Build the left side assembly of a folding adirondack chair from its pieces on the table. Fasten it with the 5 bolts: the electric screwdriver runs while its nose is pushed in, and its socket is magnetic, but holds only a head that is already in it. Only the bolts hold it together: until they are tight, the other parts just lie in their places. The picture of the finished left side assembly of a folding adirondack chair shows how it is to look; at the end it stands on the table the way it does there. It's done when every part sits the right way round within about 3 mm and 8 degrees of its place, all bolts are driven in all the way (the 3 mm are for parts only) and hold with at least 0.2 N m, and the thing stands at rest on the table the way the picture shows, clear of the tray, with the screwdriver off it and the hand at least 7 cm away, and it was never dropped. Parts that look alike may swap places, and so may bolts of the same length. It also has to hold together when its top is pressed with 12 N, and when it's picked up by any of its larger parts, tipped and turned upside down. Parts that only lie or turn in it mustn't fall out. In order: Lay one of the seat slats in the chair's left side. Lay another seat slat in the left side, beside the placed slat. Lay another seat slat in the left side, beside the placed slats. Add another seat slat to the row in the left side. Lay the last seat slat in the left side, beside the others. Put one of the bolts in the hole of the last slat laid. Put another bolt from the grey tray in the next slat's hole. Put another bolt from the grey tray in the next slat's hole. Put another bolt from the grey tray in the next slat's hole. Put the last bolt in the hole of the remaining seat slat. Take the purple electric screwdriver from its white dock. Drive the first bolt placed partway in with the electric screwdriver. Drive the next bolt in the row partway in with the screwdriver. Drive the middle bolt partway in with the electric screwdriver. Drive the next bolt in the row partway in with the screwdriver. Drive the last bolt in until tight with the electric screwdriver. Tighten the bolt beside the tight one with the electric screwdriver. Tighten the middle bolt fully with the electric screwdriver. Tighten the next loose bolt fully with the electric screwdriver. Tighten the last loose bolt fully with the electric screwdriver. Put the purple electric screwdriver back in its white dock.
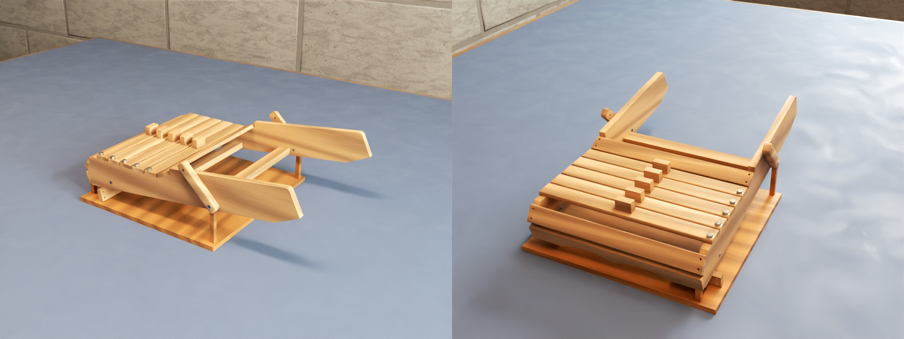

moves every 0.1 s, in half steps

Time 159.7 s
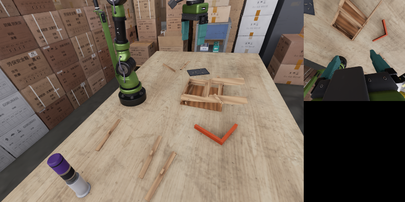C537 R539543406500600500540500409094e465495428

hold
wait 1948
R498504496500502500460
R492512484500504500460
R485520469500508500460
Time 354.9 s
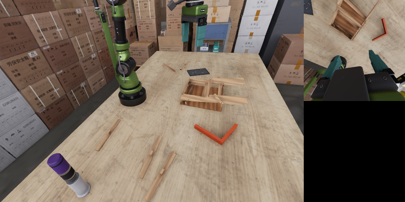C537 R537545404500600500538500408080e464495428

R477526454500514500463
R471532437500518500500
R469540423500520500500
R468546418500522500500
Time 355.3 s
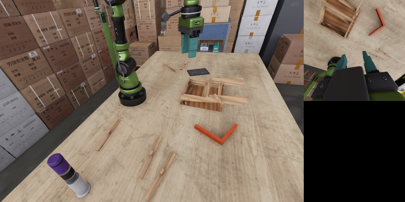C537 R531553389500600500525500403050e463495427

R464550420500524500500
R460552422500524500500
R455552423500524500500
R452552423499524502500
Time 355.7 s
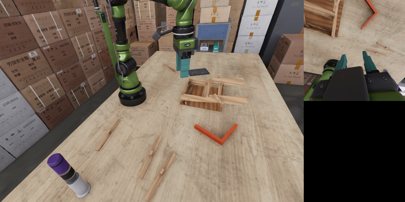C537 R522564372500600500507500400050e465496424

R449550424499524502500
R449550424498524499500
R450552426498522499500e529506477
R450556429500522500500
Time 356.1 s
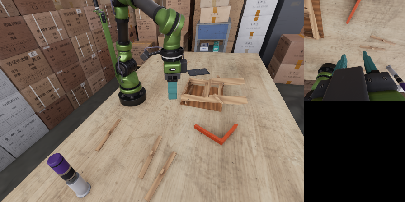C537 R511576356500600500490500401050e470497420

R451556432500522500500e543512472
R448560435500522500500
R452568440499520502500e556524464
R452576440497520500500e565532458
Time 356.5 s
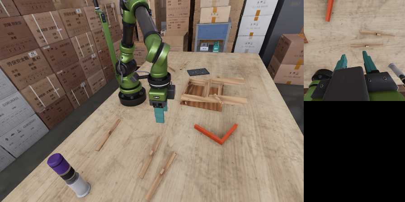C537 R500590342500600501473501404050e480501412

R454578447498518499500e566538454
R455578453500516500500e564546450
R465580460500514500500e565554451
R475578467497512500500e563558457
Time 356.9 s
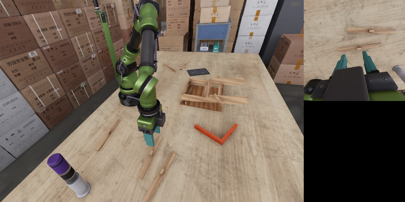C537 R492606333500600501463501407050e495511401

R484572478497508500500e555556466
R489562487500504500500e544550473
R492548494500502500500e535542483
R495532496
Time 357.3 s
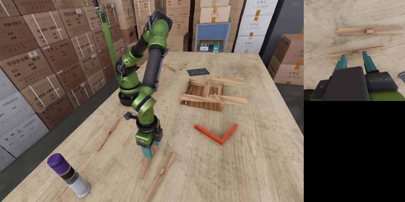C537 R489620330500600501459500409050e505522394

R497522500e512516494
R497514500
R500510500
R500508500
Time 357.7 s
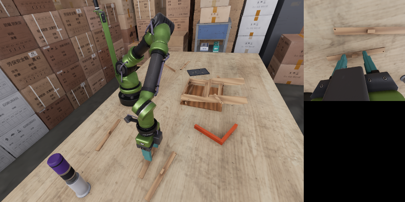C537 R488623329500600500459500409050e506525393

hold
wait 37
R500500500500500500483
R500504500
R500508500
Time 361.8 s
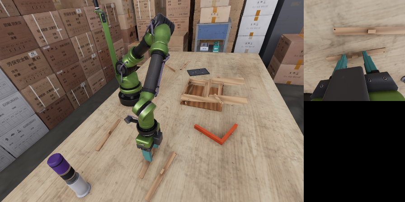C537 R488624329500600500459500409050e507525393

R499508502
hold
R498502499
R498502499498500499467
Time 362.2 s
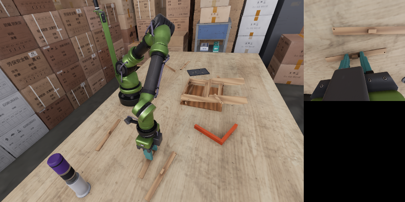C537 R488625330500600500459500409033e507525392

R500500500
hold
hold
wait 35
R500490500
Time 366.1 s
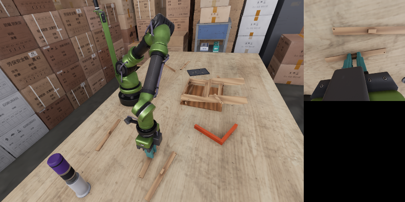C537 R488625330500600500459500409017e506525392

R500478500
R504456505
R509434509
R522424524e495464551
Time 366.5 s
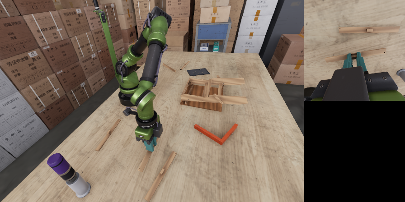C537 R489613331501600499459500409017e504520397

R539424541502500501500
R553438560
R563454573
R566468580
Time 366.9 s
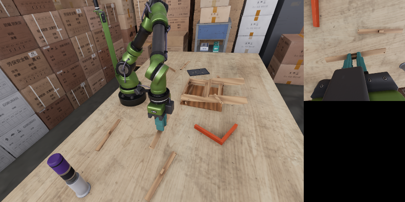C537 R502601345500600499459499409017e503512413

R565476581e494480580
R562486585
R563494587
R563498587e491496570
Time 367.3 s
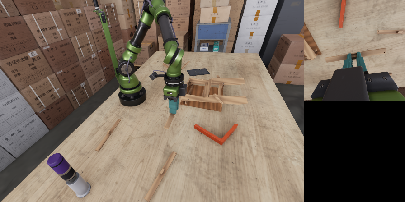C537 R514598361500600499459500409017e501508431

R560500588
R554502589
R548502587e489504563
R547502588
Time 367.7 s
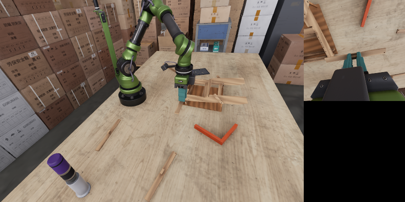C537 R526598380500600500459500409017e499509445

R545502594
R543502598
R541504597e481516563
R541506597
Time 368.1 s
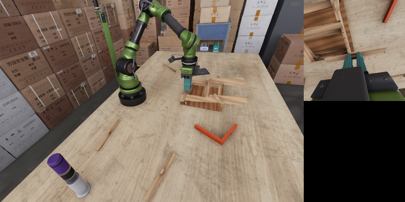C537 R537599403500600500459500409017e495511460

R540508598
R537512591
R532514578500498500500
R524516562
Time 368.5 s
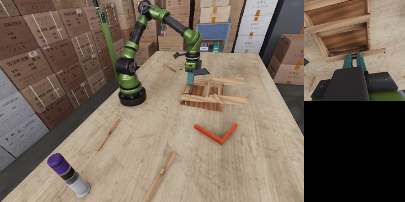C537 R544602422500600499460499408017e491515470

R514516545
R509514529e501514518
R506512519
R503512512
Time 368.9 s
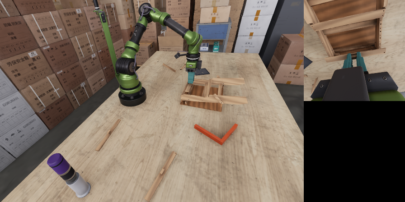C537 R546605428500600500460500408017e491519475

R501512506
R500510500
R500506497
R498504499
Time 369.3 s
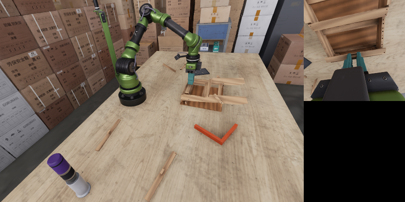C537 R546607428500600500460500408017e492519475

R500504500
R500504500
R500504500
hold
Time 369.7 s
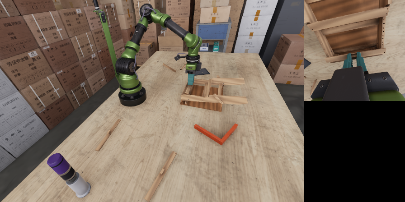C537 R546608428500600500460500408017e492520475

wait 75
R500502500
R501506498
R501508498
R500506500
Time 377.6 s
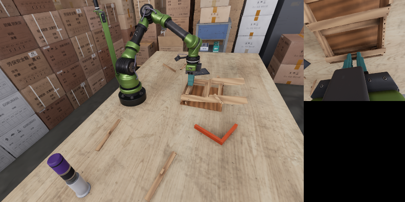C537 R546609428500600500460500408017e493520475

hold
R499502502
R499504502
hold
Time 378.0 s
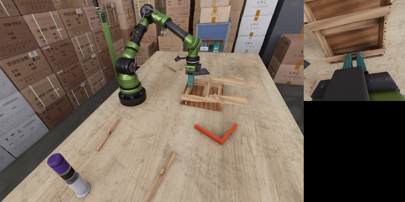C537 R546609428500600500460500408017e493520475

R498502499
R500504500
hold
hold
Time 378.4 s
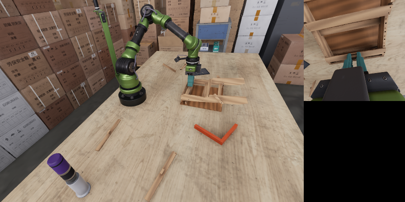C537 R546610428500600500460500408017e493520475

R500502500
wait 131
R500502500500500500516
hold
hold
hold
hold
R500502500
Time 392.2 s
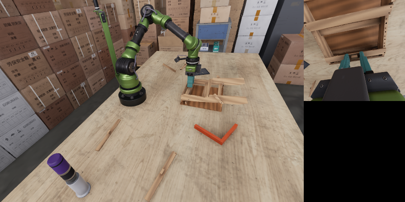C537 R546610428500600500460500408033e493521475

R500496500
R500482500
R501470508
R503462530
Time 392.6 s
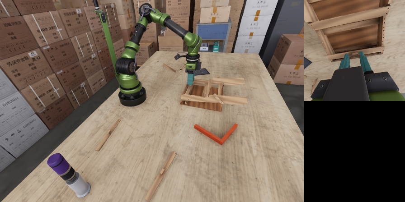C537 R546606430500600500460500408033e491519475

R506462554500502500517e464500523
R506470574500504500500
R507480589500504500500
R512488600500504500500
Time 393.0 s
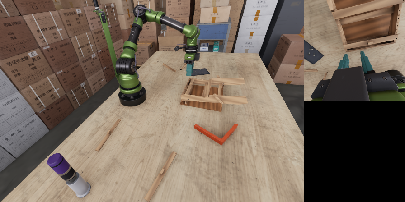C537 R548600447500600499458500409045e483520481

R512492605500504500500e473526537
R511494607502504501500
R513494608502504501500
R514500607500504500500
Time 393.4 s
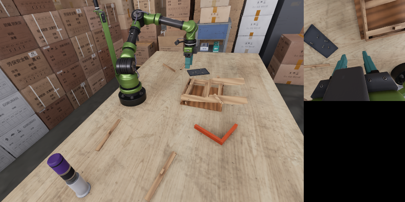C537 R551598467500600499455499411050e477525488

R515504605501504498500e493536530
R512502603503504500500
R510498601503504500500
R510500601500504500500
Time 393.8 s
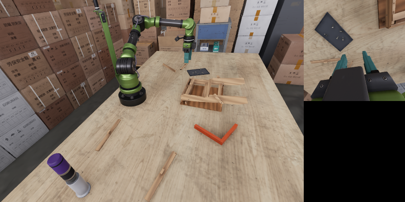C537 R554598493500600500452500412050e476532494

R509504603500504500500e509540521
R508508605501504498500
R509512607501504498500
R513524608503504500500
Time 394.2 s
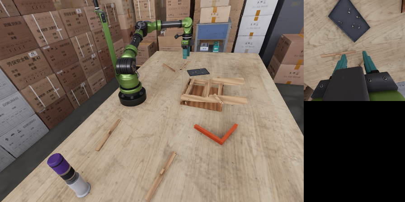C537 R556601516500600499449499414050e479541498

R516536603503504500500
R517548596501504498500
R513560581501504498500
R509568556
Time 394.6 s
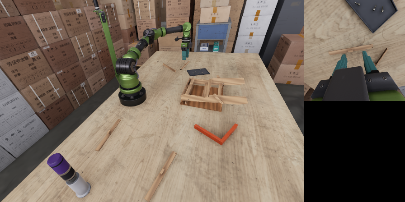C537 R559612535500600499447499415050e489554498

R505566534
R505552516e512538501
R505536506
R503524502502500501500
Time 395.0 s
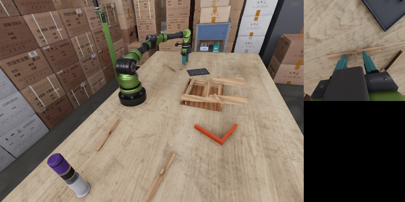C537 R559622539500600500446500416050e493562499

R503516500
R501510498
R500506500
R500504500
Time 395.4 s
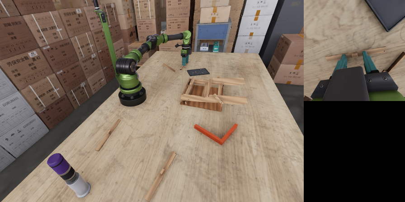C537 R560624539500600500447500415050e493563499

hold
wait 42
R500500500500500500483
R500502500
R501504498500500500460
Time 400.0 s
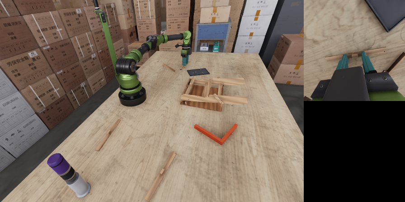C537 R560625538500600500447500415036e493563499

R501506498500500500460
R501504498500500500471
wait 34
R500500500
R500488500
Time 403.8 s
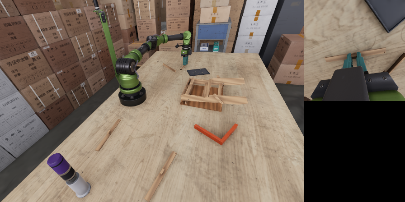C537 R560625538500600500447500416017e493563499

R501472498
R500450493
R497434483
R497426463
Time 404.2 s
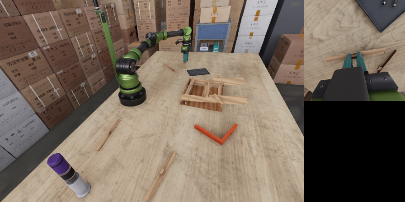C537 R560615536500600500446500416017e492558498

R498428442498498499500e467448501
R495438422498496499500
R491452410500496500500
R490468401499496502500
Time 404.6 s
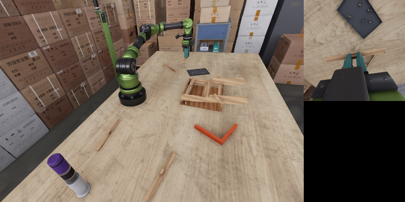C537 R559602521501600501448501414017e484545498

R492482398497496500500e474460491
R494490396497496500500
R492494395499496502500
R492498395499496502500e492468484
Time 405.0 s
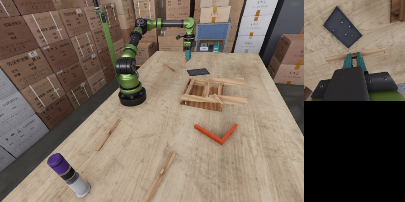C537 R556599498500600500451501413017e479536495

R492500395498496499500
R495498395498496499500
R495496395499496502500
R493498394499496502500e515474476
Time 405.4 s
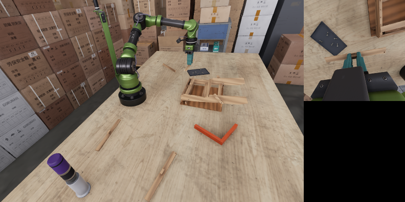C537 R555598476500600500454500411017e479528490

R489502396500496500500
R491504397498496499500
R493502394497496500500
R494506396499496502500e532482466
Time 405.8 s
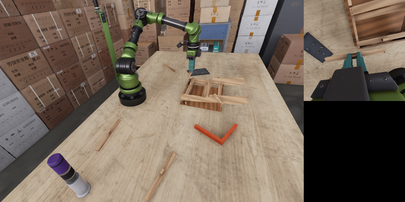C537 R553599453500600500457500410017e484523484

R493510401500496500500
R493512414
R496514430498498499500
R496514448
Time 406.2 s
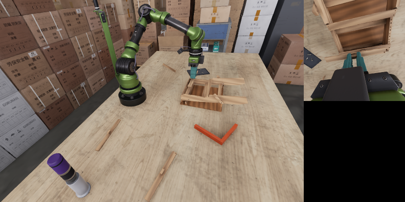C537 R551602434500600500459500409017e491520476

R497512460500498500500e521504488
R498514472
R500516480
R501514488
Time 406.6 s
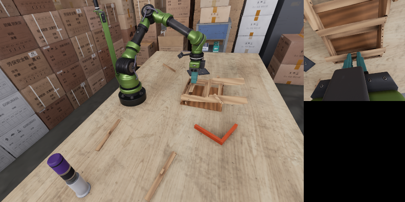C537 R551605427500600500460500409017e495521474

R501512496
R500508497
R501506498
R500506500
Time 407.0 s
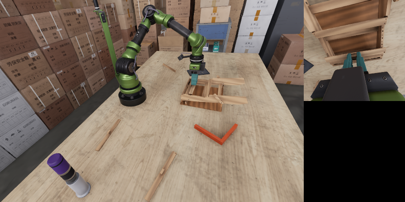C537 R551607426500600500460500409017e496521474

R500506500
R500504500
R500502500
R500502500
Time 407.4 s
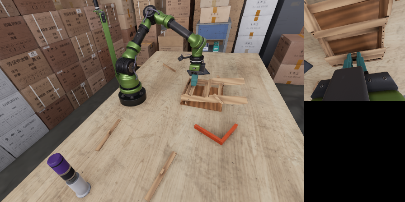C537 R551608426500600500460500409017e496522474

hold
hold
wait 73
R497504500499498502500
hold
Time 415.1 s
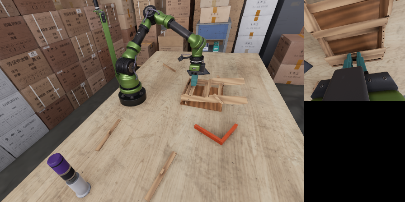C537 R551608426500600500460500408017e497522474

R500504500
R500504500
R500504500
R500504500
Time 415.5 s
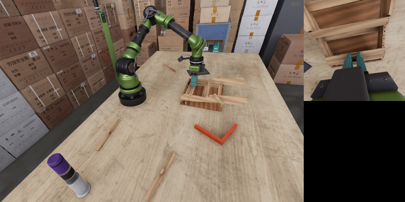C537 R550609426500600500460500408017e497522474

hold
R500504500
hold
R500504500
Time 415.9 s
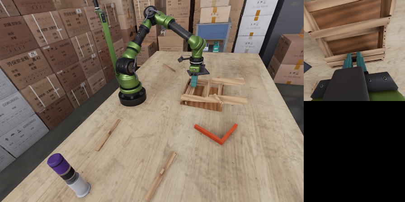C537 R551610426500600500460500408017e497522474

R500504500502500501500
hold
R500504500500500500500
hold
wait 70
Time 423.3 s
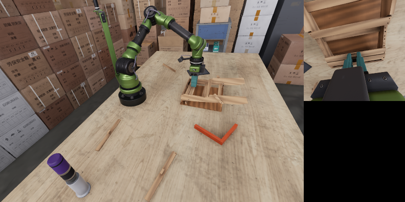C537 R551610426499600500460500408017e497522474

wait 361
R500504500500500500516
hold
hold
hold
hold
